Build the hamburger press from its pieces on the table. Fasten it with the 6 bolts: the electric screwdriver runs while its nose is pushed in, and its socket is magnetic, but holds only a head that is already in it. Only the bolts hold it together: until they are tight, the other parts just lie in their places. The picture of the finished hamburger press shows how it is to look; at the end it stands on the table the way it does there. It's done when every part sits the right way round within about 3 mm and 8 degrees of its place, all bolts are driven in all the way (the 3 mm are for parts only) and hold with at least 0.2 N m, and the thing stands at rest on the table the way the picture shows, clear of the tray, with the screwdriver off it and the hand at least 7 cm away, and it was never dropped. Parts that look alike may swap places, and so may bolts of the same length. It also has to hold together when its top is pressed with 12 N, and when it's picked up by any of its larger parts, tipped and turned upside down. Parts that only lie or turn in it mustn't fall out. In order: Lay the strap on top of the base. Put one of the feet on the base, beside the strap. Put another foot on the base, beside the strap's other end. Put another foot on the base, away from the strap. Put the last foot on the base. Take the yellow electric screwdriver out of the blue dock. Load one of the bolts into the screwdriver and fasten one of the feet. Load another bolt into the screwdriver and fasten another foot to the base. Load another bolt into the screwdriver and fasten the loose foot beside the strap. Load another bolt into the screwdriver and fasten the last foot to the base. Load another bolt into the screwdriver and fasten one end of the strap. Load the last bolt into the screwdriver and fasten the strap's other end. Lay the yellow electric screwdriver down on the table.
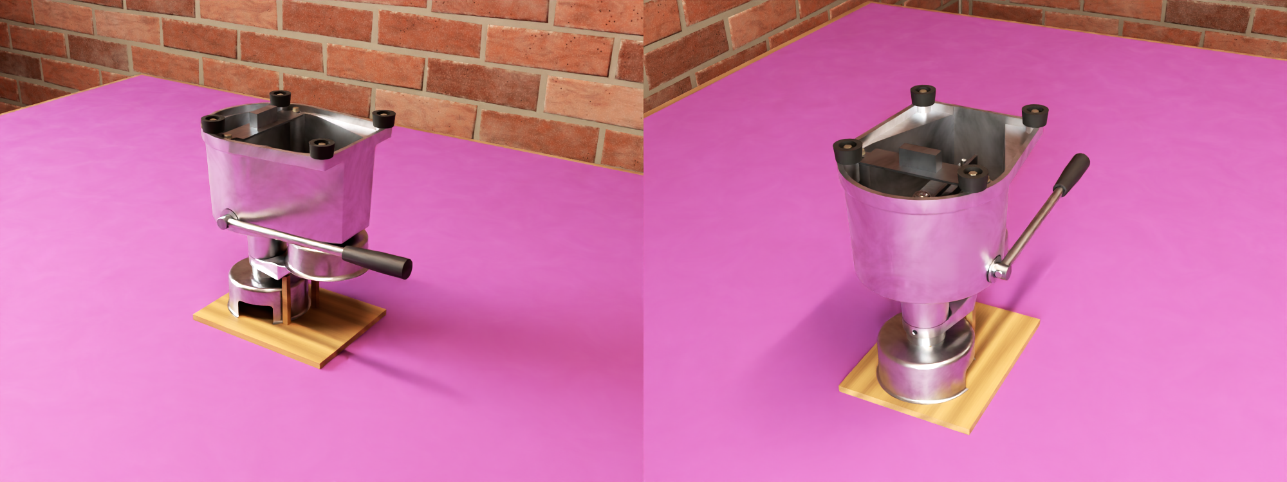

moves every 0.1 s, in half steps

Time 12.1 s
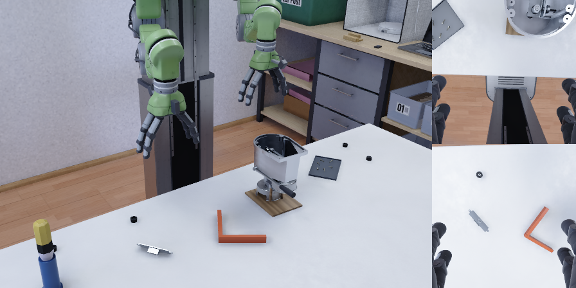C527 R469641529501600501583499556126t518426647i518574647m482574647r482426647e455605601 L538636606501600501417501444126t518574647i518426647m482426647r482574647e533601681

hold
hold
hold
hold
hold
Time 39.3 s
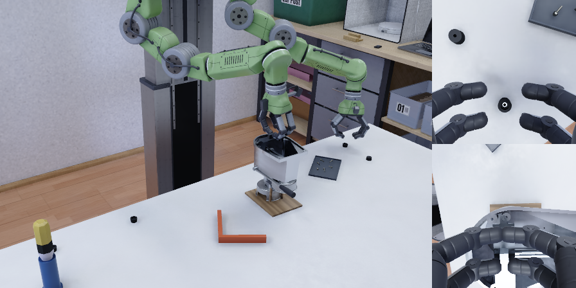C527 R548658576511599508550501413000t518493630i518504630m482510628r482490628e473610607 L627698656497598478400499510034t518525631i518475630m482475630r482525630e558605673

R499516498
R496510502
R497506503500500500500
R496502502
hold
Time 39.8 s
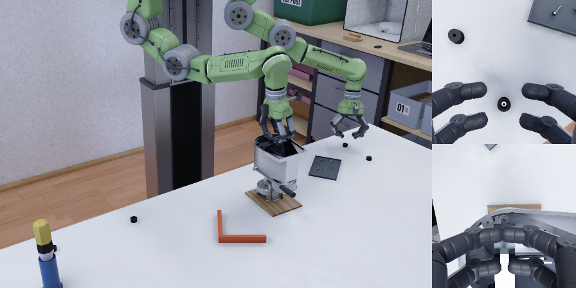C527 R548661576512599508550501413000t518493630i518504630m482510628r482490628e473611607 L627697656497598478400499510034t518525631i518475630m482475630r482525630e559605673

hold
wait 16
Rm500494497
Rt500502498i500497497m500497499r500503498
Rt500494501i500507500m500503501r500497501
Rt500488502i500514501m500507502r500493502
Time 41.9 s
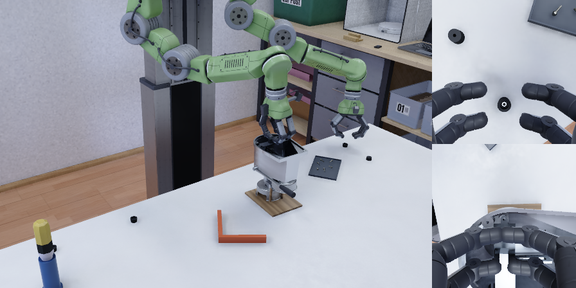C527 R548661576512599508550501413000t518493629i518504629m482510628r482490629e473611607 L627698656497598478400499510034t518525631i518475630m482475630r482525630e559605673

Ri500514501m500508502r500492502
Rt500493500i500510501
hold
hold
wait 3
R497496499
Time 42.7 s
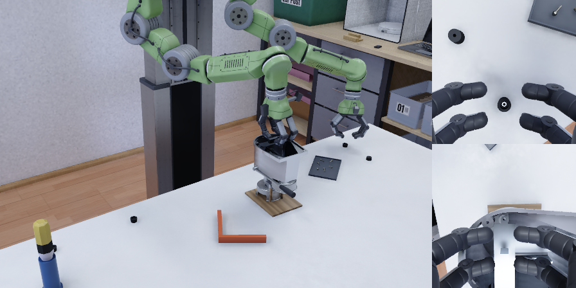C527 R548661576512599508550501413020t518482630i518518630m482518630r482482631e473611607 L627698656497598478400499510034t518525631i518475630m482475630r482525630e559605673

R496492500
hold
R496496502
R498498501
hold
hold
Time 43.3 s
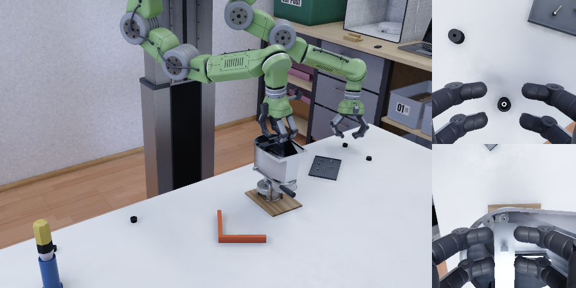C527 R548660576512599508550501413020t518482630i518518630m482518630r482482631e473610607 L627698656497598478400499510034t518525631i518475630m482475630r482525630e559605673

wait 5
R497500499
R497502499
hold
hold
R497500499
R497502499
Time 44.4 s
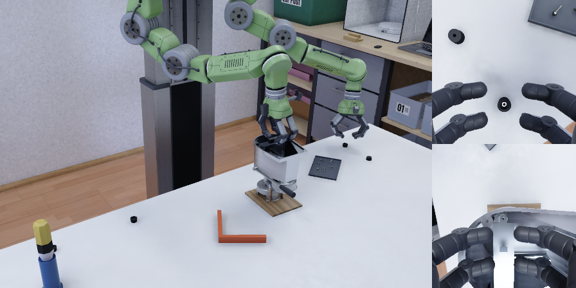C527 R548661575512599508550501413020t518482630i518518630m482518630r482482631e473610607 L627698656497598478400499510034t518525631i518475630m482475630r482525630e559605673

hold
Rt500505500i500497500m500497500r500503500
Rt500506500i500495500m500495500r500505500
R498500501t500506500
Rt500504500i500495500m500495500r500505500
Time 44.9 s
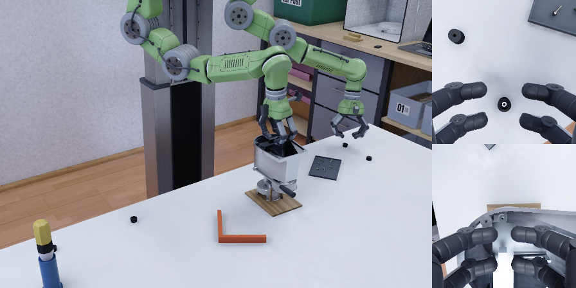C527 R548661575512599508550501413011t518487630i518514631m482514630r482486631e473611607 L627698656497598478400499510034t518525631i518475630m482475630r482525630e559605673

Ri500495500m500495500r500505500
Rt500502500i500495500m500495500r500505500
Rt500503500i500495500m500495500r500505500
Rt500503500i500495500m500501500r500500499
R496500502t500504500i500495500r500500499
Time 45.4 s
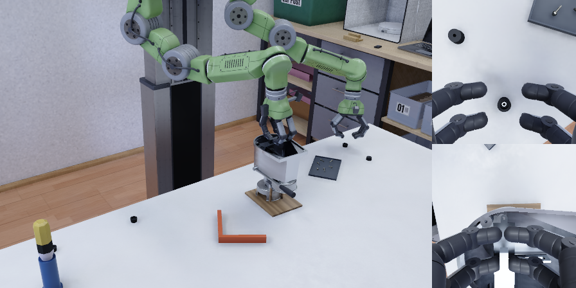C527 R548661575512599508550501413000t518491631i518507631m482511631r482489632e473611607 L627698656497598478400499510034t518525631i518475630m482475630r482525630e559605673

Rt500504500m500501499
Rt500500499i500499499m500498499r500502499
Rt500501498i500496497m500494498r500505498
Rt500503497i500493495m500491496r500508496
Rt500504497i500492495m500491495r500509495
hold
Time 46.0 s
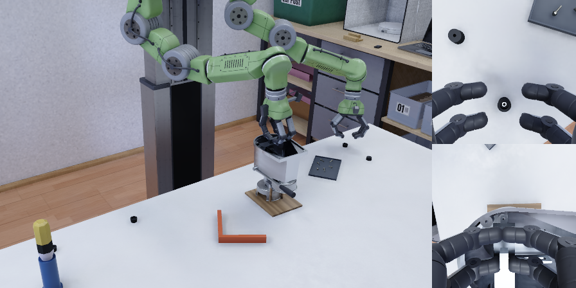C527 R548661575512599508550501413000t518493630i518505630m482510630r482490630e473611607 L627698656497598478400499510034t518525631i518475630m482475630r482525630e559605673

hold
Rm500492496
hold
R498498501500498500500
hold
R496498500500496500500
hold
